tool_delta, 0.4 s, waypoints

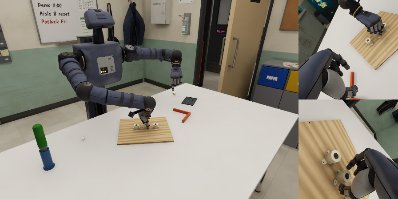R -24 583 940, 22 97 12, -47 -1 88, 25, tips 15 19 124, 15 74 125, 7 44 74, -10 40 66, -21 39 60. L 156 418 1137, 0 100 0, 12 0 99, 27, tips 15 -18 124, 15 -76 125, 7 -43 74, -10 -40 66, -22 -39 60. Camera 624, 0 41 91, 100 0 0

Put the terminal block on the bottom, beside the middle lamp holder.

R529493446502504519501t500500500m500500500r500500500l500500499 L497581438499493492503t500503500i500498500m500500500r500500500l500500500
